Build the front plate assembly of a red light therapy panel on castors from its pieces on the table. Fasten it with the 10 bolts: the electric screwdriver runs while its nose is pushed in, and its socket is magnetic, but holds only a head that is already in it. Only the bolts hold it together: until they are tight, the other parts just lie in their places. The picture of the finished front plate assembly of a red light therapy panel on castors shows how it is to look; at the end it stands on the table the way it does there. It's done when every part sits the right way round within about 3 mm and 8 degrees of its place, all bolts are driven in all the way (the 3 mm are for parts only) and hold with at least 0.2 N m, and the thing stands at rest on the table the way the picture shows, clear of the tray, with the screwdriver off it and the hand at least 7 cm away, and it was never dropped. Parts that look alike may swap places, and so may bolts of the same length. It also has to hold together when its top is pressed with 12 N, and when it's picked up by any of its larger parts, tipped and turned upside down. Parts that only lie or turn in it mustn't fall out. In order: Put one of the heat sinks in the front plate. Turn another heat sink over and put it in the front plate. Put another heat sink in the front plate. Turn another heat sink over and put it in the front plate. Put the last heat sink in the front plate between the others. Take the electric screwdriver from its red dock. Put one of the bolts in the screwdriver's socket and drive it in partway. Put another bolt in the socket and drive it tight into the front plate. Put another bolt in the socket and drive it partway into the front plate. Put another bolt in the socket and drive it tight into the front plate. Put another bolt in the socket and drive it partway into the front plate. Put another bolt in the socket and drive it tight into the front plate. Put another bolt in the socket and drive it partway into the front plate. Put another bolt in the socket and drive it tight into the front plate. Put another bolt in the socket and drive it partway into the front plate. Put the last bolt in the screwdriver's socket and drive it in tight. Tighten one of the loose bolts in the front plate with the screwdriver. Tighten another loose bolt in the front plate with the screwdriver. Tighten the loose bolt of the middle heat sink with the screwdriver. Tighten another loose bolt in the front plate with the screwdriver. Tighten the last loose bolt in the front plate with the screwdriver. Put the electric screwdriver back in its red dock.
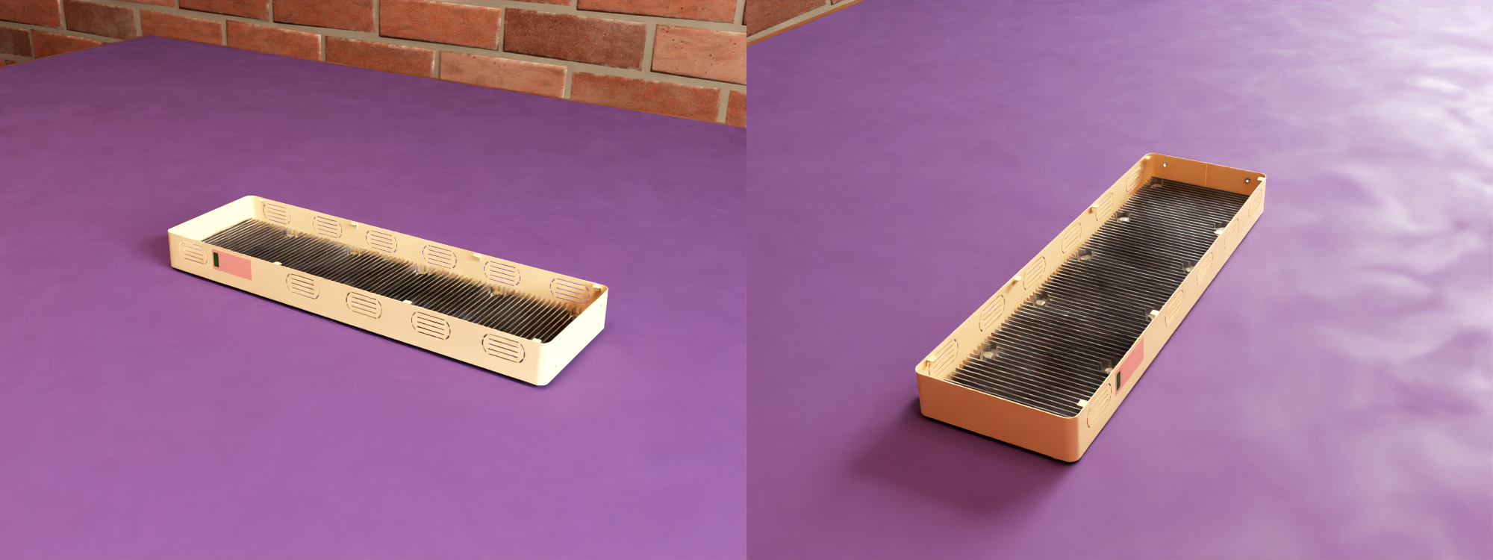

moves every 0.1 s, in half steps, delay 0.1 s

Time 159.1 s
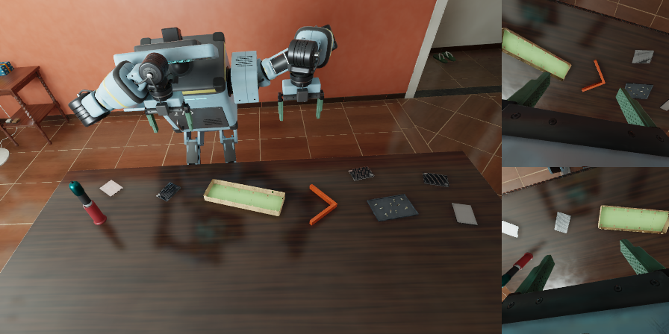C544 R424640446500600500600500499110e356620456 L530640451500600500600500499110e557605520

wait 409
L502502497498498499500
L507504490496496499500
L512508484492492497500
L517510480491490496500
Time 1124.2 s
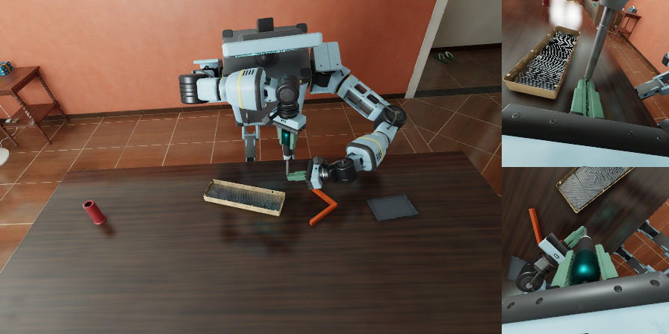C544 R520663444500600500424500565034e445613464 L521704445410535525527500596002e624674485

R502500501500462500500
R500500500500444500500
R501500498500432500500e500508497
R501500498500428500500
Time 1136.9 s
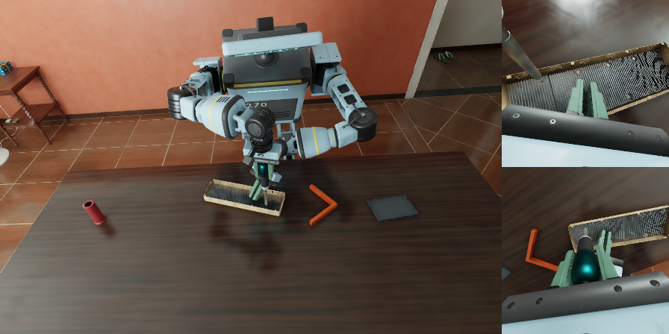C544 R498674418500600499404500527034e434623460 L486715429449571451430500571010e588658461

hold
hold
hold
hold
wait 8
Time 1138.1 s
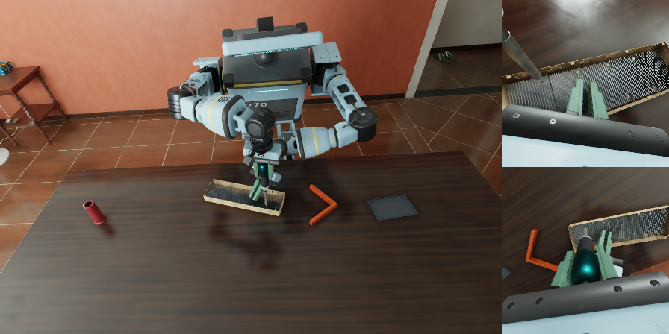C544 R498674418500600499404500527034e434623460 L486715429449571451430500571010e588658461

hold
hold
hold
hold
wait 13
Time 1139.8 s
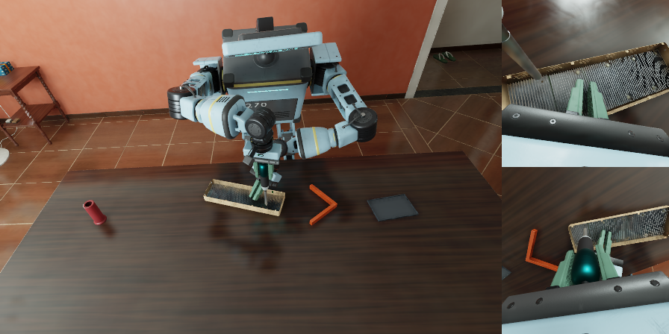C544 R498674418500600499404500527034e434623460 L486715429449571451430500571010e588658461

hold
hold
hold
hold
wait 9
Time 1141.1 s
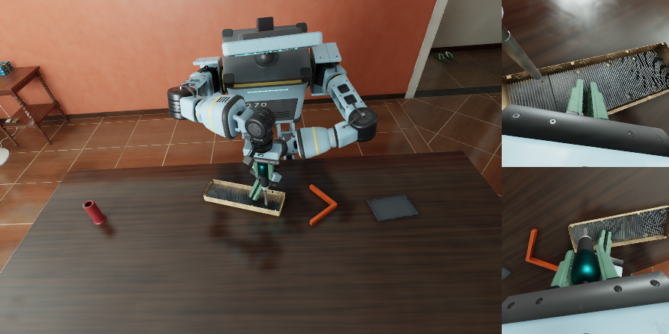C544 R498674418500600499404500527034e434623460 L486715429449571451430500571010e588658461

hold
hold
hold
hold
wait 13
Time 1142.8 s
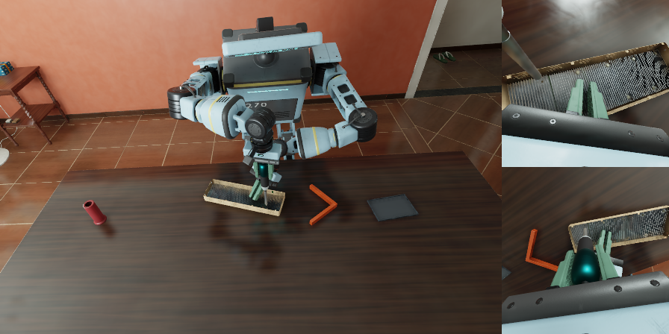C544 R498674418500600499404500527034e434623460 L486715429449571451430500571010e588658461

hold
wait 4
R501500498
R501504496
R501508496
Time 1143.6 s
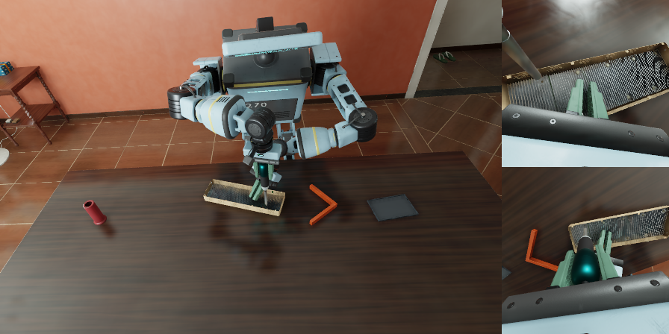C544 R498674418500600499404500527034e434623460 L486715429449571451430500571010e588658461

R502510497
R501510498
R500508500
R500508500
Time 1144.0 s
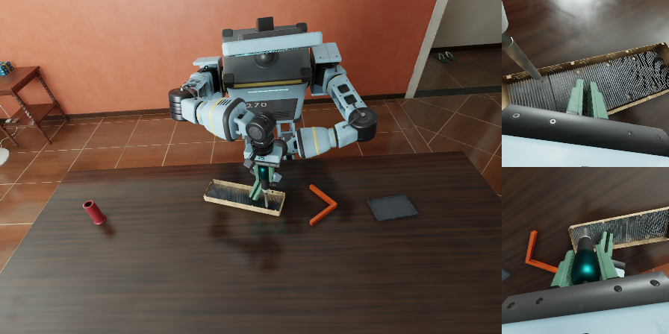C544 R499676417500600499404500527034e434624460 L486715429449571451430500571010e588658461

R500508500
R500508500
R500506500
R500506500
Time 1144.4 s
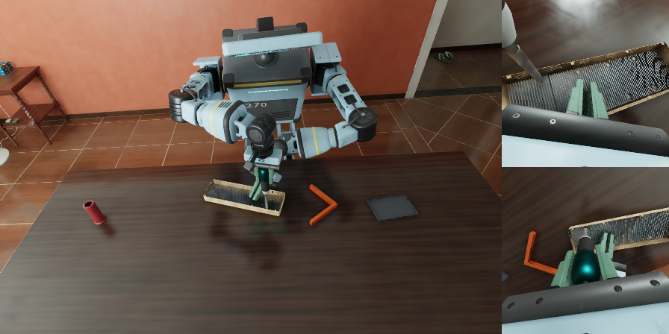C544 R499678417500600499404500527034e434625460 L486715429449571451430500571010e588658461

R498504499
R498502499
R500500500
R500500503
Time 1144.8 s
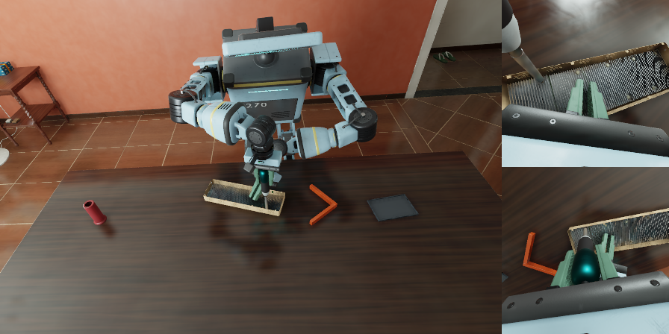C544 R498680416500600499404500527034e434626460 L486715429449571451430500571010e588658461

R500500503
R500500500
R498500499
R499500502
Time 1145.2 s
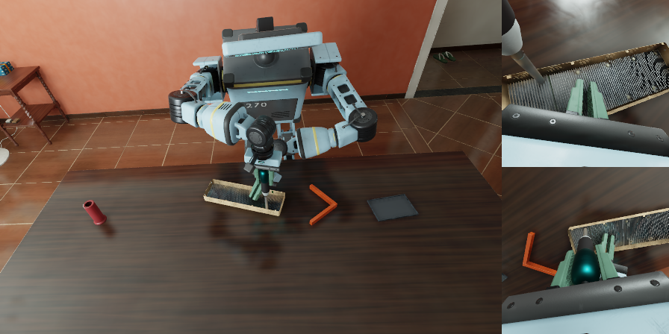C544 R499680417500600499404500527034e434626460 L486715429449571451430500571010e588658461

hold
R499498502
hold
R499500502
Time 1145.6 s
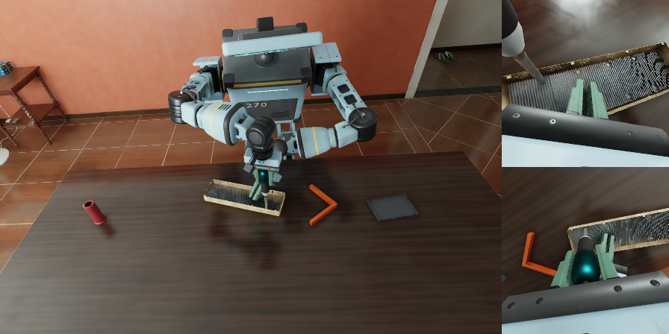C544 R498680417500600499404500527034e434626460 L486715429449571451430500571010e588658461

R500500500
R500500500
R500500500
R500500500
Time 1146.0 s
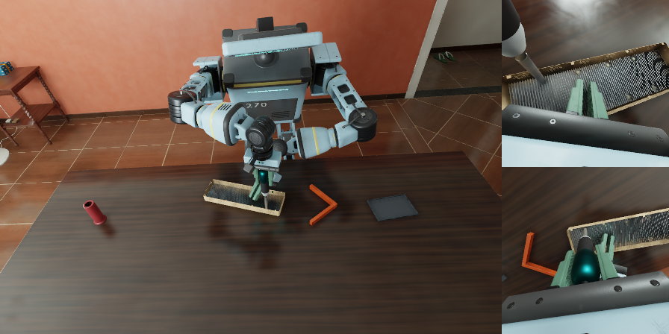C544 R498681417500600499404500527034e433627460 L486715429449571451430500571010e588658461

R501500498
R501500498
R500500500
hold
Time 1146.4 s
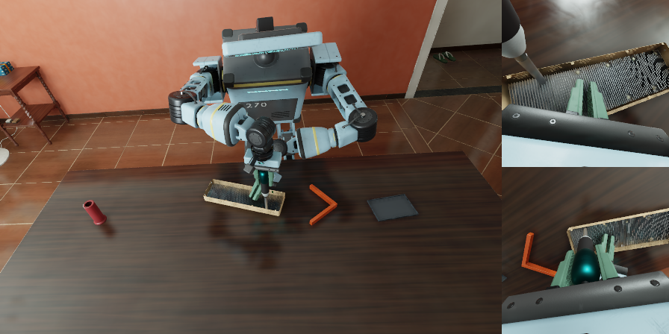C544 R498681417500600500404500527034e434627459 L486715429449571451430500571010e588658461

R499500502
hold
R500500500
hold
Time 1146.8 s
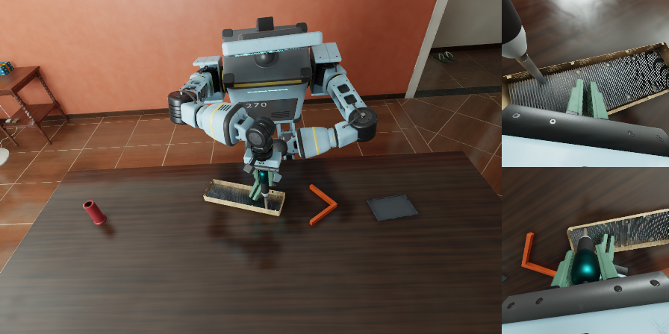C544 R498681417500600499404500527034e433627460 L486715429449571451430500571010e588658461

hold
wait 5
L502504501
L500508503e498500499
L500510503
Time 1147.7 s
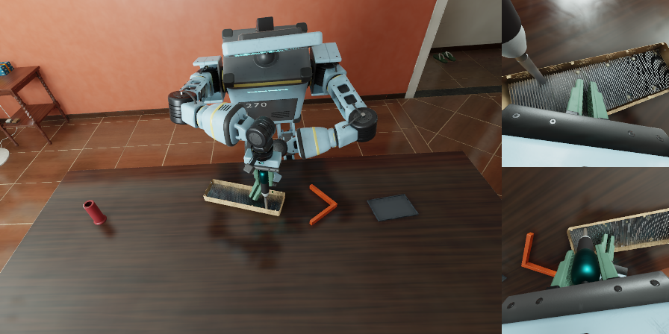C544 R498681417500600499404500527034e433627460 L486715429449571451430500571010e589659461

L499512502
hold
hold
hold
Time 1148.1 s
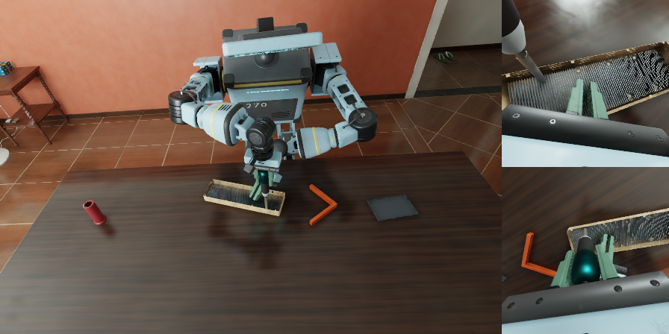C544 R498681417500600499404500527034e433627460 L486716429449570450430500571010e589659461

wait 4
R500504500
R500508500
R498510499
hold
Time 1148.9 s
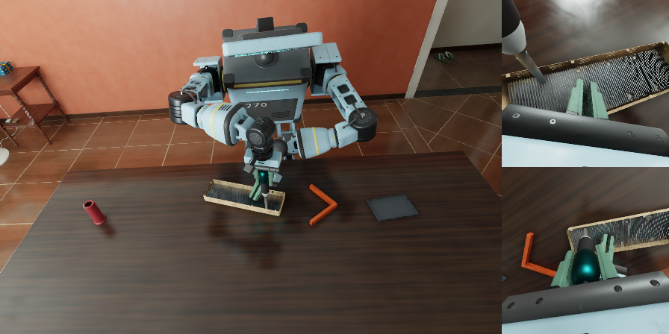C544 R498681417500600499404500527034e433627459 L486716429449570450430500571010e589659461

R498510499
hold
R500510500
R501510498
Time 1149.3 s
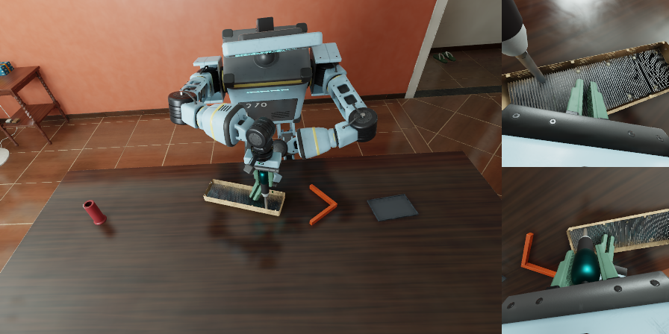C544 R498682417500600499404500527034e433627459 L486716429449570450430500571010e589659461

R501512498
hold
hold
R498510499
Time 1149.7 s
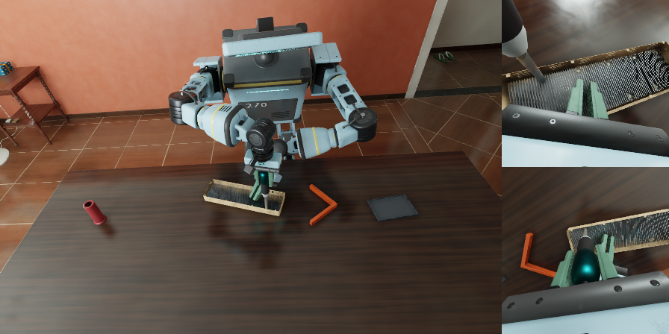C544 R498682417500600499404500527034e434628459 L486716429449570450430500571010e589659461

R498512499
hold
hold
hold
